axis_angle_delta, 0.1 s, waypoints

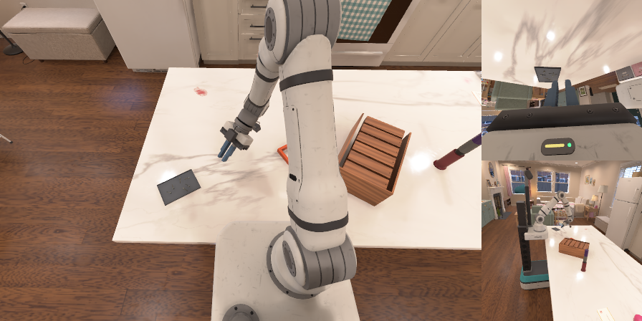R 417 215 111, -45 52 -72, -74 -67 -2, 13. Base. Head 0 58. Camera -7 150 759, 53 0 -85, 0 -100 0

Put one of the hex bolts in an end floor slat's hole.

position: -0.6 2.7 -1.0; rotation: 0.28 0.25 -0.93 5.5
base: 0.0 0.0 0.0
